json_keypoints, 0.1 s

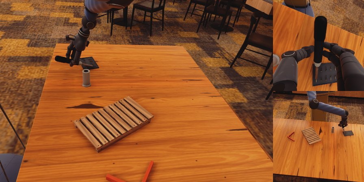R 570 176 67, -36 20 -91, 13 98 17, 23, tips 0 -23 175, 15 22 177, -15 22 177. Base. Camera 274 -962 708, 46 67 -58, 86 -50 10
{"arm": {"points": [613.2, 152.0, 176.7, 567.1, 155.4, 63.9, 572.6, 197.1, 71.0], "thumb": [0.0, -22.8, 175.3], "index": [15.2, 22.5, 177.5], "middle": [-15.2, 22.2, 177.2]}, "base": [0.0, 0.0, 0.000]}

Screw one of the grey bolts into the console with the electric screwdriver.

{"arm": {"points": [620.8, 151.6, 176.7, 575.7, 162.2, 65.1, 579.4, 189.7, 69.8], "thumb": [0.0, -3.4, 167.5], "index": [15.2, 8.1, 172.6], "middle": [-15.2, 6.8, 172.1]}}
